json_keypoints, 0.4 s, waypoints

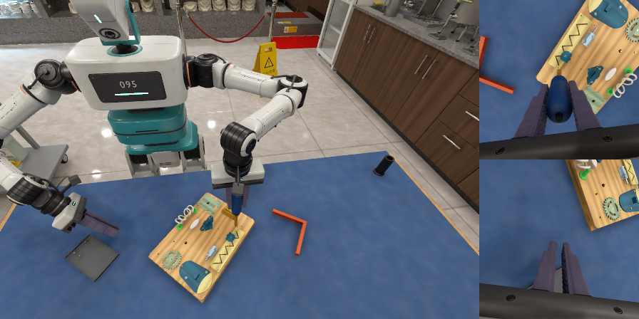R 432 -117 66, 15 58 -80, 88 30 38, 10. L 463 293 204, -1 0 -100, 1 -100 0, 32. Base. Camera 801 238 768, -67 12 -73, 15 99 2
{"right": {"points": [414.0, -186.7, 161.9, 419.0, -121.8, 59.9, 445.1, -113.0, 71.1]}, "left": {"points": [463.9, 292.6, 323.6, 463.5, 266.7, 203.5, 462.8, 318.8, 203.6]}, "base": [0.0, 0.0, 0.000]}

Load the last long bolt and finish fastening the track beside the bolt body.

{"right": {"points": [447.0, -213.2, 173.5, 453.6, -199.3, 53.6, 476.3, -181.1, 60.7]}, "left": {"points": [464.9, 294.6, 318.8, 464.9, 274.2, 198.6, 464.3, 316.8, 198.9]}}
